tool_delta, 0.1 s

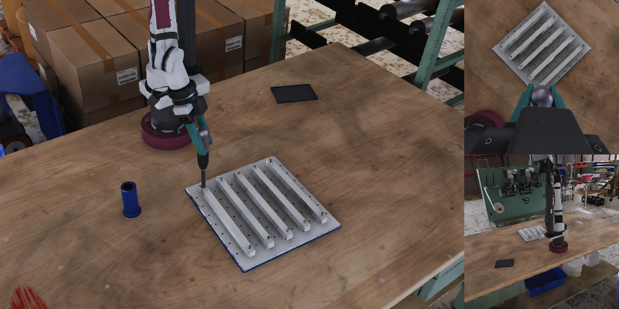R -45 790 951, 33 94 -11, -33 1 -95, 34. Camera 968, 2 65 76, 100 -3 0

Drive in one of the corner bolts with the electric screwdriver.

R499499503500500500466
